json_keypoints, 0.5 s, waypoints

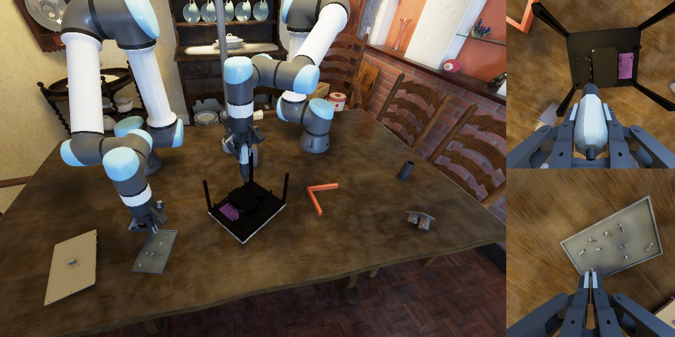R 465 -322 819, -2 -2 -100, 73 -68 -1, 2. L 337 5 978, 0 2 -100, 50 -86 -2, 32. Camera 957 -89 1446, -74 15 -66, 20 98 0
{"right": {"points": [467.3, -320.5, 938.6, 456.5, -315.0, 818.7, 472.6, -329.9, 818.6]}, "left": {"points": [337.7, 2.2, 1097.5, 350.6, -17.7, 977.0, 324.3, 27.5, 978.1]}}

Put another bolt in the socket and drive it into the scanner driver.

{"right": {"points": [450.9, -331.0, 949.6, 441.8, -302.2, 833.0, 458.1, -313.6, 830.6]}, "left": {"points": [337.0, -0.2, 1124.0, 347.7, -15.8, 1003.6, 326.3, 21.0, 1004.5]}}
